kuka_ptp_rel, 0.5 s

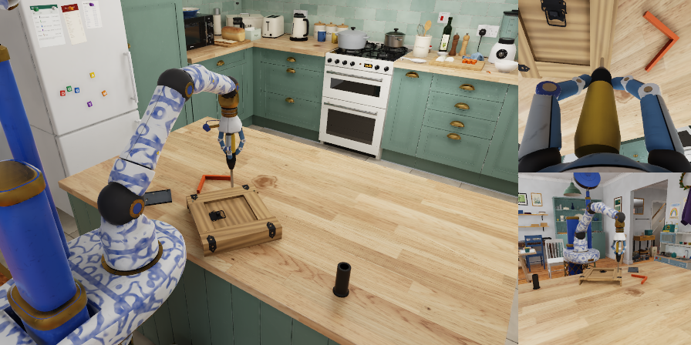R joints -7 41 7 71 -5 68 -16, 610 104 223, -1 -1 -100, 86 51 -1, 30, tips 0 -30 146, 17 9 145, -18 7 146. Torso joints 534. Base. Camera -387 -743 868, 71 51 -49, 58 -81 0

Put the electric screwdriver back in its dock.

PTP_REL {A1 3.23, A2 13.02, A3 -1.44, A4 -24.42, A5 0.40, A6 11.15, A7 -2.45}
GRIP(14.6)
SET_index({index_x 0.1, index_y -1.1, index_z 0.0})
